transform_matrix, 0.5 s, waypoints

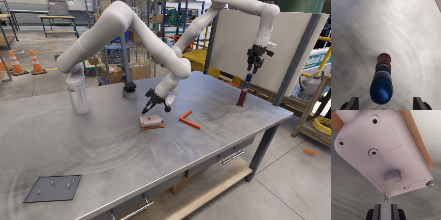R 356 -46 85, -44 -37 -82, 66 -75 -2, 12. L 472 635 264, 0 0 -100, 87 -50 0, 63. Camera 1053 -381 554, -71 47 -52, 52 85 6
right matrix: 0.609 0.660 -0.439 0.356 0.549 -0.751 -0.367 -0.046 -0.572 -0.018 -0.820 0.085; gripper: 0.012
left matrix: 0.499 0.867 -0.002 0.472 0.867 -0.499 0.001 0.635 0.000 -0.003 -1.000 0.264; gripper: 0.063

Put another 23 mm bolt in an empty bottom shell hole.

right matrix: 0.279 0.953 -0.121 0.413 0.895 -0.304 -0.325 -0.147 -0.347 -0.018 -0.938 0.111
